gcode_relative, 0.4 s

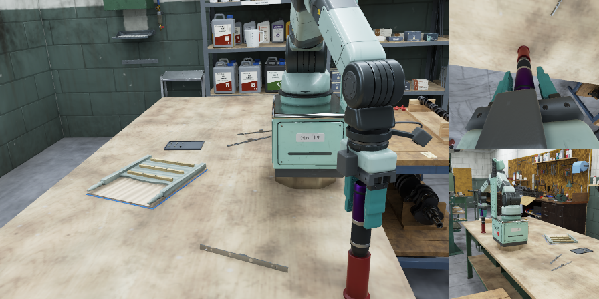R -63 562 938, 0 0 -100, 35 -94 0, 52. Camera 81 1213 1284, 13 -93 -33, -99 -12 -5

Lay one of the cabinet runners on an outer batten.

G91 G1 X0.8 Y0.5 Z39.1
